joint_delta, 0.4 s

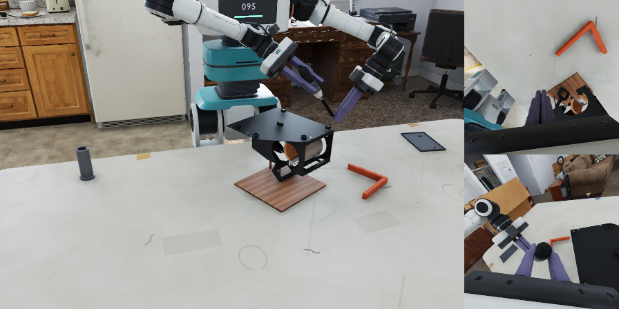R joints 104 14 -113 125 21 -51 131, 425 141 269, 55 67 -50, 46 -74 -49, 30. L joints 46 59 -46 100 99 -85 114, 428 230 155, -8 -51 -85, 99 -13 -1, 2. Torso joints 387. Base. Camera 1528 -378 659, -86 20 -47, 23 97 0

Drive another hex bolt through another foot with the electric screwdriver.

R501519486499465548464471 L500500501501502500500498
